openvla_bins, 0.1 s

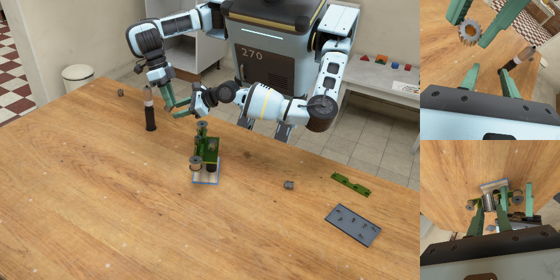R -133 -131 1148, 30 89 35, 23 -42 88, 26. L -120 -110 1228, -87 26 41, 6 -78 63, 44. Base. Camera 861, 3 -79 -61

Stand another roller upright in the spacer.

132 135 122 128 136 118 0 138 135 116 124 138 118 102 128 128 128
